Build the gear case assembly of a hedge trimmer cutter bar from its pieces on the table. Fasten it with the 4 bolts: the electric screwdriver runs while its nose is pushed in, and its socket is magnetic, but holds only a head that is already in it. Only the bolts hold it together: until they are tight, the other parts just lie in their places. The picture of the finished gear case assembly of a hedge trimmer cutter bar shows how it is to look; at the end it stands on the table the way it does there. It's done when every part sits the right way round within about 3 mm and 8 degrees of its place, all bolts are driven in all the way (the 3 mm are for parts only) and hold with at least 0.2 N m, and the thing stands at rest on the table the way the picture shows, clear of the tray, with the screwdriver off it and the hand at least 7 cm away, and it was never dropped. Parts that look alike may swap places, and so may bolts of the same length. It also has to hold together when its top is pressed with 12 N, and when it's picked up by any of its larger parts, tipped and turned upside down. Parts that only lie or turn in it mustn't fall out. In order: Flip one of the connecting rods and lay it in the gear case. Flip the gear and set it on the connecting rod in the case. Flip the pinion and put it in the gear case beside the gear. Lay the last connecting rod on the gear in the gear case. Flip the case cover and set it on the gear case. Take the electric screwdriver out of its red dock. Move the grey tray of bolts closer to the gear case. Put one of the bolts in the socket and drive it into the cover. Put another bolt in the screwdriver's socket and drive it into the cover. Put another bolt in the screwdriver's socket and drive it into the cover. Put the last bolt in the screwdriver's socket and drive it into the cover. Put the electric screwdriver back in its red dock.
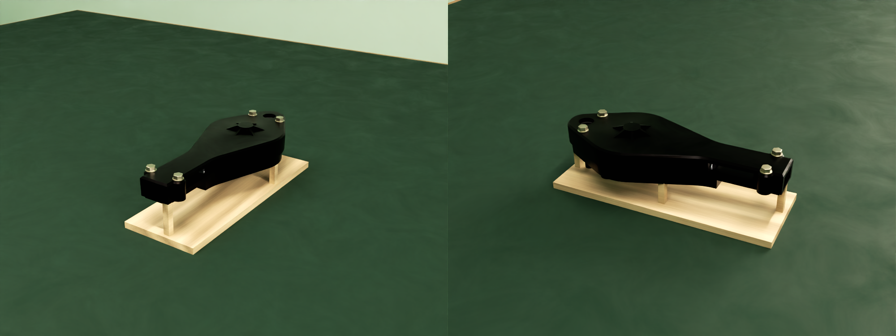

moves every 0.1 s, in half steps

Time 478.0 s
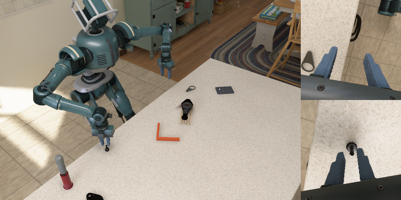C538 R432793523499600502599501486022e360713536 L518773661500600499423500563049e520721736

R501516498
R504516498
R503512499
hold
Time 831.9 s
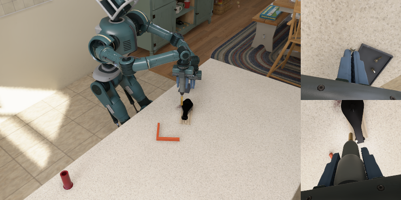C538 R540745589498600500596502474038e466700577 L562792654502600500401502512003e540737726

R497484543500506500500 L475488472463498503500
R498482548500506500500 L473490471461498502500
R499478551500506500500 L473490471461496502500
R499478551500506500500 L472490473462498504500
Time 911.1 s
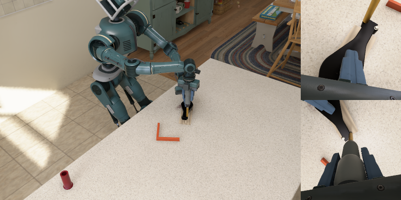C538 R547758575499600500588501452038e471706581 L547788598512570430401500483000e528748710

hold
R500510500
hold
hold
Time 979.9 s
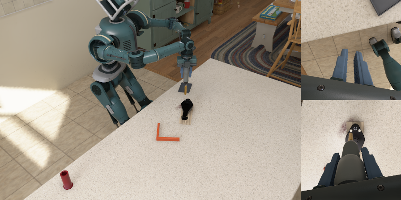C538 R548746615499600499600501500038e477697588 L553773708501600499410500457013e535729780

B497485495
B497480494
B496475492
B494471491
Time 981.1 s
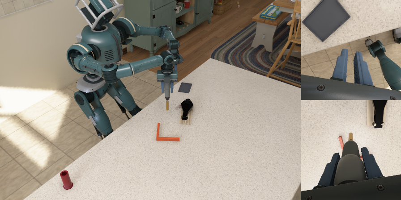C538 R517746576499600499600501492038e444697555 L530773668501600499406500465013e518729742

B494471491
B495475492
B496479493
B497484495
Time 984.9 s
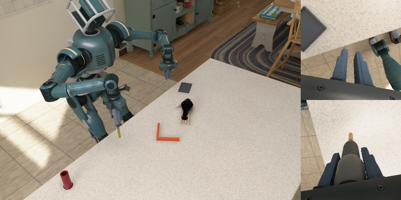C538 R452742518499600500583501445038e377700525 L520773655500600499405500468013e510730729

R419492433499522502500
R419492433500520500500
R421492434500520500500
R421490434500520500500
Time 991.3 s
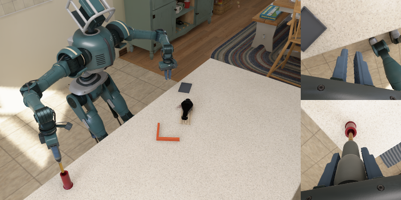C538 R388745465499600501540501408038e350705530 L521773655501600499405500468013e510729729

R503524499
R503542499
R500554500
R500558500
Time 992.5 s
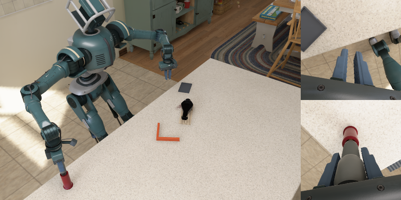C538 R389769465499600501540501408038e349708531 L520773655501600499405500468013e510729729

hold
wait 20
R500500500
R502502501
R502504501
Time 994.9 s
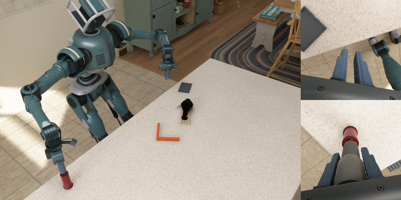C538 R389769465499600501540501408038e349708531 L521773655501600499405500468013e510729729

R502506501
hold
hold
R500500500
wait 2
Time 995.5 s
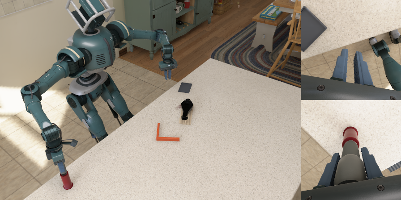C538 R389770465499600501540501408038e349708531 L520773655501600499405500468013e510729729

hold
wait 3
R500500500500500500520
hold
hold
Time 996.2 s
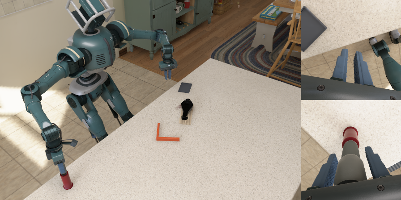C538 R389770465499600501540501408051e349708531 L521773655501600499405500468013e510729729

hold
hold
R500492500
R500478500
R500458500
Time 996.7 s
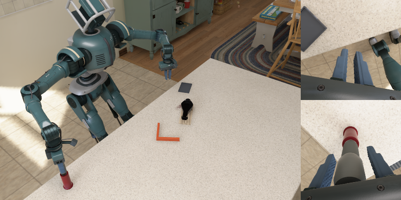C538 R389768465499600501540501408058e349708531 L521773655501600499405500468013e510729729

R500442500
R501434498
R501432498
R500432500
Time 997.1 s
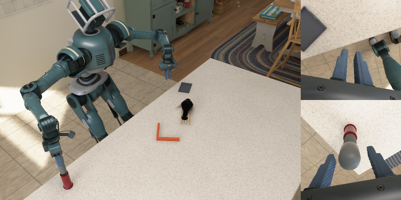C538 R389755465499600501540501408058e350707531 L521773655501600499405500468013e510729729

R499432502
R499444502
R500458500
R500478500
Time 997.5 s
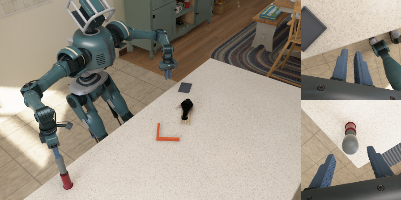C538 R389743465499600501540501408058e351705530 L521773655501600499405500468013e510729729

hold
hold
R500500500
hold
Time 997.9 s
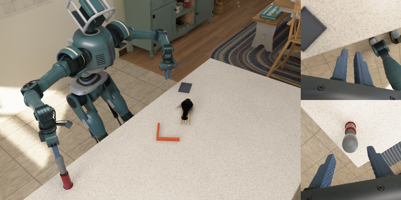C538 R389742465499600501540501408058e352705530 L520773655501600499405500468013e510729729

hold
hold
hold
hold
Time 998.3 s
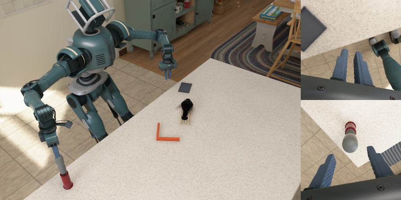C538 R389742465499600501540501408058e352705530 L521773655501600499405500468013e510729729

done
